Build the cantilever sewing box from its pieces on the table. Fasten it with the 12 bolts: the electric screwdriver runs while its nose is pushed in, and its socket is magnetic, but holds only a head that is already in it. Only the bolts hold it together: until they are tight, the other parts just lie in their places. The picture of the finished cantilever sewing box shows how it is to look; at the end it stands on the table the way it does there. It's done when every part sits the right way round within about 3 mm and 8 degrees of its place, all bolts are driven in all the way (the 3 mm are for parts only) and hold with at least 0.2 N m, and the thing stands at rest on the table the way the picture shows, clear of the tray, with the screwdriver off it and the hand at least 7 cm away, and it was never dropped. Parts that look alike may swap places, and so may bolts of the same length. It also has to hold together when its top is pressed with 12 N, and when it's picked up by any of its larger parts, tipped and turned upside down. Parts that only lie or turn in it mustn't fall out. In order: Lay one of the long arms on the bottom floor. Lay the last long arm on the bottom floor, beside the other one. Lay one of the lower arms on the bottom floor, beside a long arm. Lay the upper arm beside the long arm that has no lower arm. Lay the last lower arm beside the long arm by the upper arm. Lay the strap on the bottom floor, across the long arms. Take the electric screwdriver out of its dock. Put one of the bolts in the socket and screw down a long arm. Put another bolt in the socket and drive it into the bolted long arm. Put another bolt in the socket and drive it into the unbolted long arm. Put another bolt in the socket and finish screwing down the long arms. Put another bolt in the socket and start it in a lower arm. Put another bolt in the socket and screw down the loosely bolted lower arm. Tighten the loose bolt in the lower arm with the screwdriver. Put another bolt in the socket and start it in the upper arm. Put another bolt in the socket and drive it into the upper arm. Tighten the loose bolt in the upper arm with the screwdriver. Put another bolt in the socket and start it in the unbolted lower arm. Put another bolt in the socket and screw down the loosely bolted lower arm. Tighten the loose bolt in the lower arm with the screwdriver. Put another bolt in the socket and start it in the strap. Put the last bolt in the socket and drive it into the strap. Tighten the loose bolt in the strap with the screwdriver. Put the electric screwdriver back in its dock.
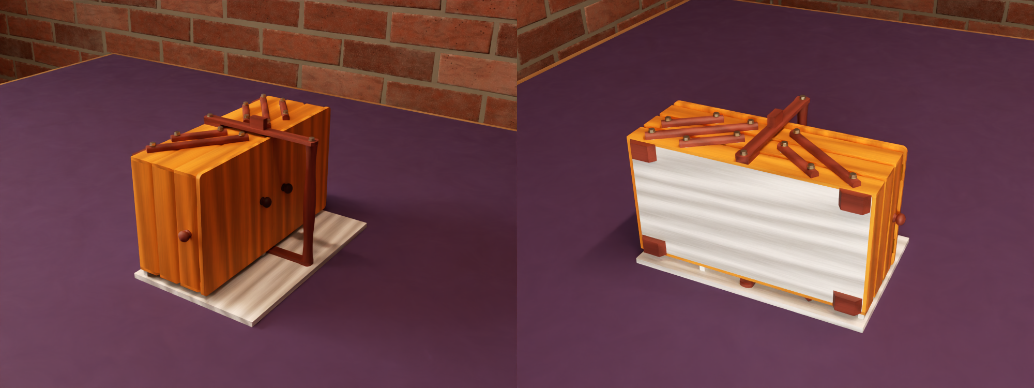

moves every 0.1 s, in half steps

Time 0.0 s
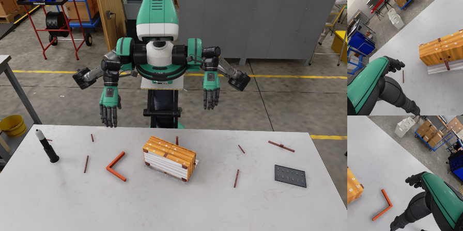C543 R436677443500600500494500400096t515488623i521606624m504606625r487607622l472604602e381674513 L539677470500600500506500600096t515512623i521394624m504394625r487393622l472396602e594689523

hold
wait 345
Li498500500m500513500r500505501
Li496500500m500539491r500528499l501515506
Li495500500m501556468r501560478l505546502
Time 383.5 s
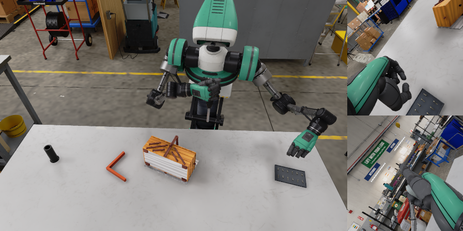C543 R551639453590481540539492408000t567595579i521537575m505533568r489532565l471545574e474711512 L636718417485599499575512565000t518465606i519441608m506457573r490459565l479461559e657715502

L574552532517518497500
L575550531516516495500
L570548530516516495500e527474509
L562544525514514496500e531468509
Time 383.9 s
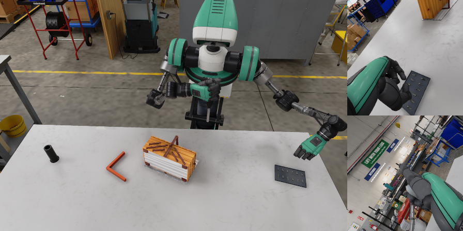C543 R551639453590481540539492408000t567595579i521537575m505533568r489532565l471545574e474711512 L651728424487598512582504556001t518465606i519441608m506457574r490460566l479461560e661711504

L548534520512512497500
L532522513508508498500
L516510507
hold
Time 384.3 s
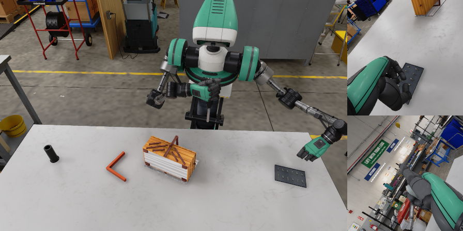C543 R551639453590481540539492408000t567595579i521537575m505533568r489532565l471545574e474711512 L657733426489598517585500553001t518465606i519441608m506457574r490460566l479461560e664708505

hold
hold
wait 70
L499502498500502500500
L495508491502504499500
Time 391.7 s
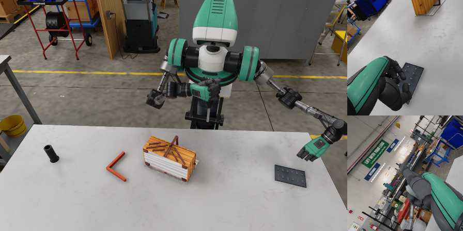C543 R551639453590481540539492408000t567595579i521537575m505533568r489532565l471545574e474711512 L657733426490598517585500552001t518465606i519441608m506457574r490460566l479461560e664708505

L490518480502508499500
L484532470500512500500
L479546461500516500500
L477560458500516500500
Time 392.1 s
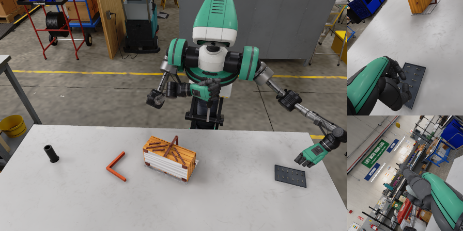C543 R551639453590481540539492408000t567595579i521537575m505533568r489532565l471545573e474711512 L654740420491598519589499545001t518465606i519441608m506457574r490460566l479461560e660706497

L480564463500514500500
L484560474498510501500
L492548486497506499500
L497534495
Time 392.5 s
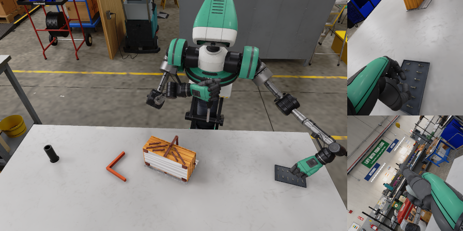C543 R551639453590481540539492408000t567595579i521537575m505533568r489532565l471545573e474711512 L651752414492598520593500538001t518465606i519441608m506457574r490460566l479461560e654705489

L500520500
L500510500
hold
hold
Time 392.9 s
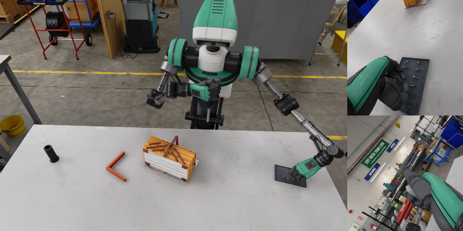C543 R551639453590481540539492408000t567595579i521537575m505533568r489532565l471545573e474711512 L651755414493598519593499538001t518465606i519441608m506457574r490460566l479461560e653706489

L501498502
hold
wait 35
L501506502
L501516506
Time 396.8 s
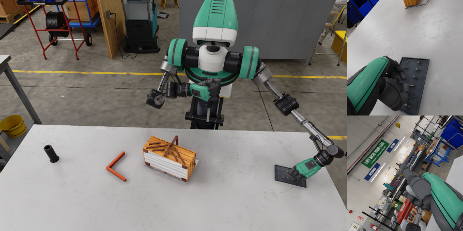C543 R551639453590481540539492408000t567595579i521537575m505533568r489532565l471545573e474711512 L651755414493598519593499538001t518465606i519441608m506457574r490460566l479461560e653706489

L502524508500502500500
L504528510500504500500
L502524508
L500516504
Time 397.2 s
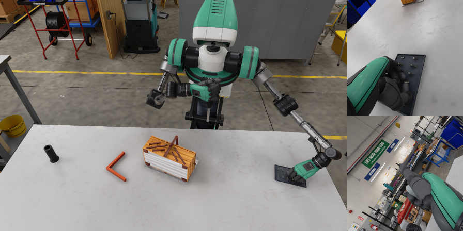C543 R551639453590481540539492408000t567595579i521537575m505533568r489532565l471545573e474711512 L652761416493598520593499536001t518465606i519441608m506457574r490460566l479461560e653707490

hold
hold
hold
hold
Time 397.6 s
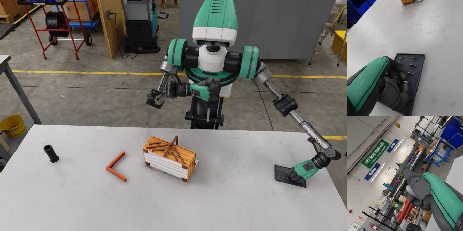C543 R551639453590481540539492408000t567595579i521537575m505533568r489532565l471545573e474711512 L652761416493598519593500536000t518465606i519442607m506457574r490460566l479461560e653707490

hold
Li499500501
Lt500498501i500502501
Lt500499500i500501500r500500499
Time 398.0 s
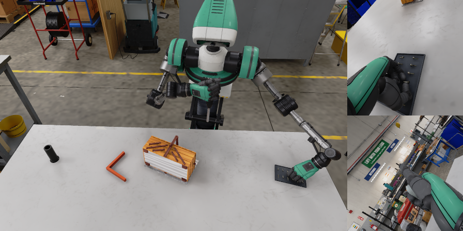C543 R551639453590481540539492408000t567595579i521537575m505533568r489532565l471545573e474711512 L652761416493598519593500536000t518464606i518442608m506457574r490460566l479461560e653707490

L501504502t500496498i500504498m500500498r500500497l500500498
Lt500496498i500504498m500500497
Lm500500497r500500497l501500497
Li500502500m500500497r500500497
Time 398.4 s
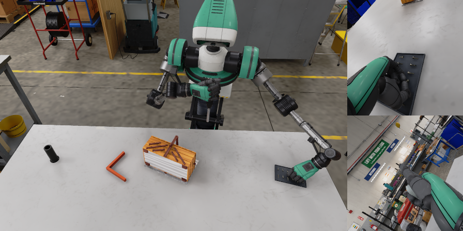C543 R551639453590481540539492408000t567595579i521537575m505533568r489532565l471545573e474711512 L652761416493598519593499536000t518460604i519446606m506457571r490460563l479461557e653707490

Lt500499500m500500497r500500497l501499497
Lm500500497r500500497
Lt500498500i500502500m500500497r500500497l500500498
Lm500500497l500500498
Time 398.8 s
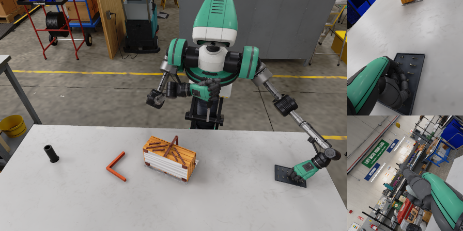C543 R551639453590481540539492408000t567595579i521537575m505533568r489532565l471545573e474711512 L652761416493598519593499536000t518460605i519446606m506457567r490460560l479460554e653707490

Lm500500497r500499497l500500498
Lt500497499i500503499m500499498l500499498
Lm500499498
Lr499499499l500499499
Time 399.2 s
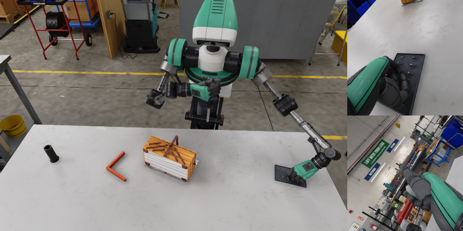C543 R551639453590481540539492408000t567595579i521537575m505533568r489532565l471545573e474711512 L652761416493598519593500536000t518459605i519446607m506456564r491459557l479459552e653707490

Lm500499499l500499499
Lr499499499
Lr500498499
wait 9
Li501503499
hold
hold
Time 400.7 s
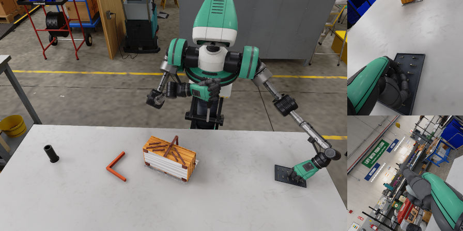C543 R551639453590481540539492408000t567595579i521537575m505533568r489532565l471545573e474711512 L652761416493598519593500536000t518459605i519446607m506455563r490457556l478458551e653707490

hold
L501500502t500496498i500504498
Ri501501494m500501495 L501490502
Ri501501495m500501496r500500497 L497476502503500501500t501495498i501505498
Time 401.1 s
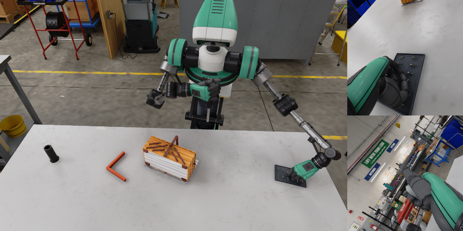C543 R551639453590481540539492408000t567595579i521537575m505533568r489532565l471545573e474711512 L652761416493598520593499536000t517459605i519446607m506455563r490457556l478458551e653707490

Rr500500498 L484462508507498503500
Ri500501496 L467456515510496505500
Rm500501496l500500499 L446458526518494510500i500505497
L429462534525494513500
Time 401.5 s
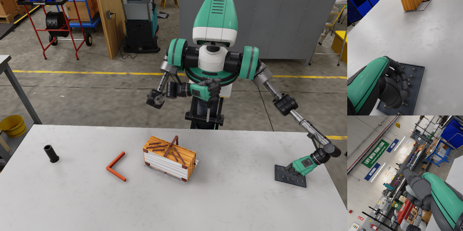C543 R551639453590481540539492408000t567595579i521537576m505533568r489532565l471545574e474711512 L645753419489596527592500539000t518459606i520447607m506455563r490457556l478458551e654709492

Rm500501497 L420464538529492513500
L420464538529492513500e503512517
Rr500501498 L420464538530492514500e515502517
L420466538528492515500e512502516
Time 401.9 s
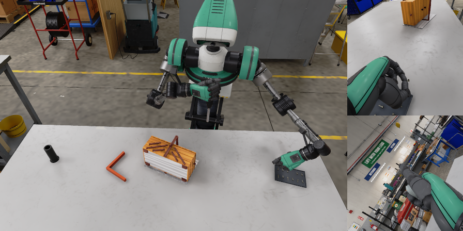C543 R551639453590481540539492408000t567595579i521537576m505533569r489532565l471545574e474711512 L628745427479587544590500544000t518459606i519447607m506455563r490457556l478458551e655712496

L417468537529492517500
L417468533529490517500e501508509
L416472531532490518500
L415476529532490518500
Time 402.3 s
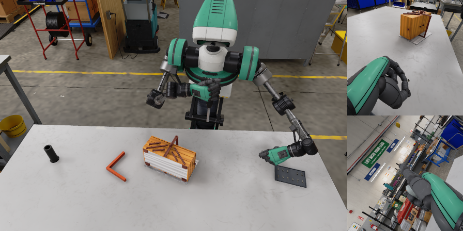C543 R551639453590481540539492408000t567595579i521537576m505533569r489532566l471545574e474711512 L610738435467573560587500549000t518459606i519447607m506455563r490457556l478458551e655714498

L411478527531490521500
L410478525531490521500
L410480522531490521500
L409482521530490522500
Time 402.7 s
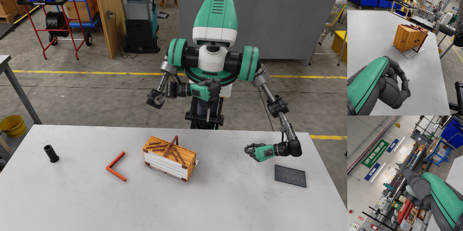C543 R551639453590481540539492408000t567595579i521537576m505533569r489532566l471545574e474711512 L591733441453552571584500555000t518459606i519447607m506455563r490457556l478458551e648721500

L409482516530490522500
L407482513533490522500e462530507
L405482509534490524500
L404482505533488527500
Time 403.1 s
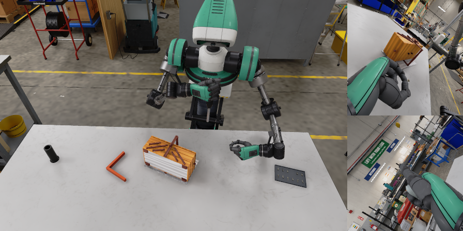C543 R551639453590481540539492408000t567595579i521537576m505533569r489532566l471545574e474711512 L571728443442527577580500560000t518459606i519447607m506455563r490457556l478458551e640727501

L405482502534488528500
L406484499534488528500
R502498503 L407484498534488528500
L414486501530488526500
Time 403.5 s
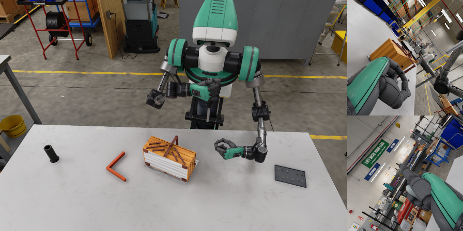C543 R551639453590481540539492408000t567595579i521537576m505533569r489532566l471545574e474711512 L551723443434495575575500567000t518459606i519447607m506455563r490457556l478458551e627734503

L431486514520490518500
L449488524511494510500
L466490525
L478494521
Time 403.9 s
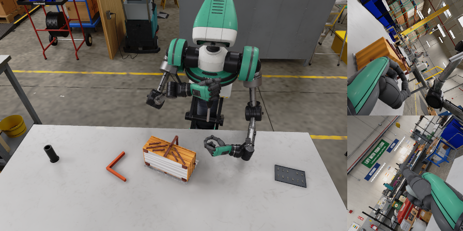C543 R551639454590481540539492408000t567595579i521537576m505533569r489532566l471545574e474711512 L539721447431482570572500570000t518459606i519447607m506455563r490457556l478458551e620737508

R501498502 L490496511
hold
hold
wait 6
L499498503
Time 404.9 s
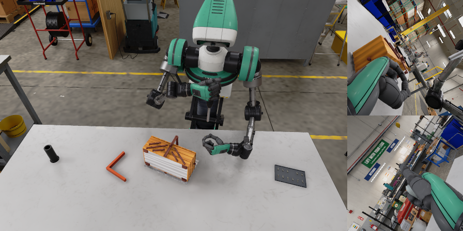C543 R551639454590481540539492408000t567595579i521537576m505533569r489532566l471545574e474711512 L538720448431482570571500570000t518459606i519447607m506455563r490457556l478458551e620738509

hold
hold
L500500500
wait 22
Lt501496498
hold
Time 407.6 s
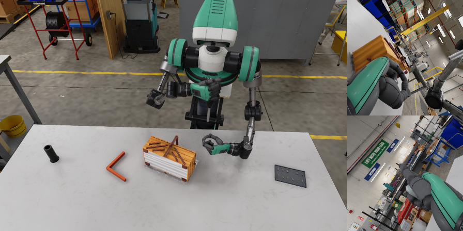C543 R551639454590481540539492408000t567595579i521537576m505533569r489532566l471545574e474711512 L538720448431482570571500570000t518459606i519447607m506455563r490457556l478458551e620738509

hold
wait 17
R500504500498502501500
R500514500498504501500
R500526500501508502500
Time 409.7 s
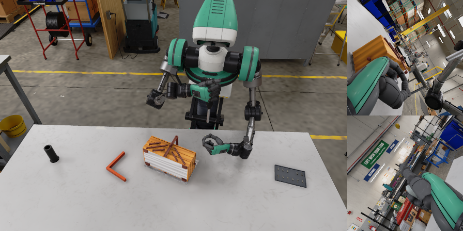C543 R551641453591481538537492408000t567595579i521537576m505533569r489532566l471545574e474712513 L538720448431482570571500570000t518459606i519447607m506455563r490457556l478458551e620738509

R501534497501512502500
R501540497500514500500
R502542496498512501500
R502544496501512502500
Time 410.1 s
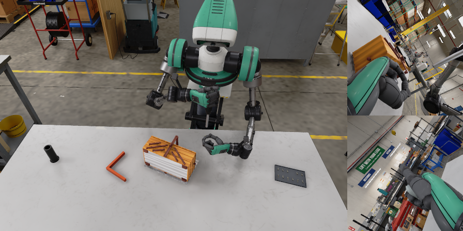C543 R551650452594481529528492404000t567595579i521537576m505533569r489532566l471545574e473718519 L538720448431482570571500570000t518459606i519447607m506455563r490457556l478458551e620738509

R502542496501514502500
R501544497501514502500
R501542497501514502500
R501538497501512502500
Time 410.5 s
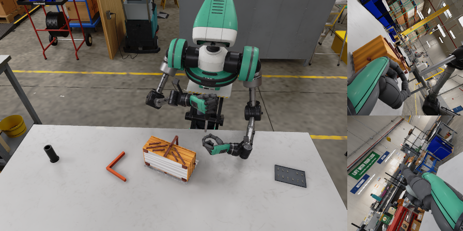C543 R552659451596481519519494402000t567595579i521537576m505533569r489532566l471545574e472722525 L538720448431482570571500570000t518459606i519447607m506455563r490457556l478458551e620738509

R503530498498510501500
R502520499498506501500
hold
hold
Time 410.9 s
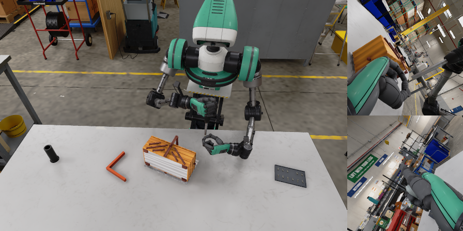C543 R552663450597481516515493401000t567595579i521537576m505533569r489532566l471545574e472725528 L538720448431482570571500570000t518459606i519447607m506455563r490457556l478458551e620738509

hold
hold
hold
hold
hold
hold
hold
Li501505496
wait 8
Lt500496498
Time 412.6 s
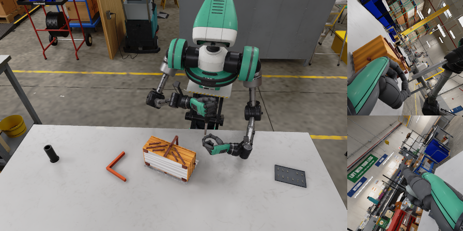C543 R552663450597481516515493401000t567595579i521537576m505533569r489532566l471545574e472725528 L538720448431482570571500570000t518459605i519447607m506455563r490457556l478458551e620738509

hold
hold
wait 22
L500496500
L498492501
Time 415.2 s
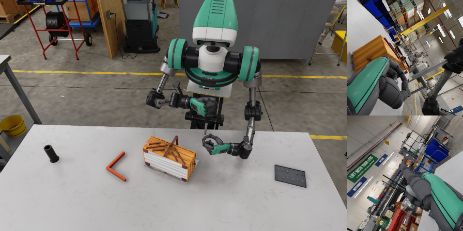C543 R552663450597481516515493401000t567595579i521537576m505533569r489532566l471545574e472725528 L538720448431482570571500570000t518459605i519447607m506455563r490457556l478458551e620738509

L497490499
L498494501502500499500
hold
hold
